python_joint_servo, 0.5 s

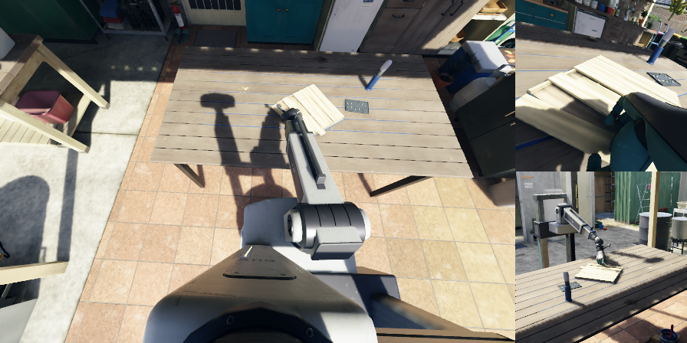R joints -3 66 87 -35 -34 83, 699 -2 16, 24 21 -95, 65 -76 0, 25, tips 16 18 106, 16 78 105, 6 36 87, -9 32 78, -18 32 71. Torso joints 690. Base. Camera 10 173 884, 36 1 -93, 3 -100 0
arm.servo_j([-0.059, 1.155, 0.087, -0.605, -0.602, 1.440])
arm.gripper.move(0.025)
arm.move_thumb(0.016, 0.018, 0.106)
arm.move_index(0.016, 0.078, 0.105)
arm.move_middle(0.006, 0.036, 0.087)
arm.move_ring(-0.009, 0.032, 0.078)
arm.move_little(-0.018, 0.032, 0.071)
torso.move(0.690)
base.move(0.000, 0.000, 0.000)

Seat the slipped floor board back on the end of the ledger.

arm.servo_j([-0.057, 1.148, 0.090, -0.610, -0.595, 1.446])
arm.move_ring(-0.008, 0.031, 0.077)
arm.move_little(-0.018, 0.032, 0.070)
